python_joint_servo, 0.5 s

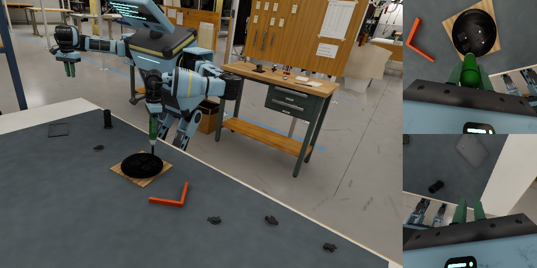R joints 113 58 -70 113 97 -107 27, 448 -292 1047, 0 1 -100, 49 -87 -1, 16. L joints 115 68 -86 114 92 -93 16, 445 348 970, 0 -1 -100, -50 -86 1, 33. Torso joints 424. Base. Camera 1107 1060 1466, -73 -50 -47, -61 79 10
right.servo_j([1.971, 1.011, -1.225, 1.971, 1.691, -1.864, 0.464])
right.gripper.move(0.016)
left.servo_j([2.005, 1.190, -1.508, 1.994, 1.599, -1.619, 0.282])
left.gripper.move(0.033)
torso.move(0.424)
base.move(0.000, 0.000, 0.000)

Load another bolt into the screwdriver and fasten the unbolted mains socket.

left.servo_j([2.005, 1.167, -1.509, 1.981, 1.598, -1.632, 0.291])
left.gripper.move(0.000)
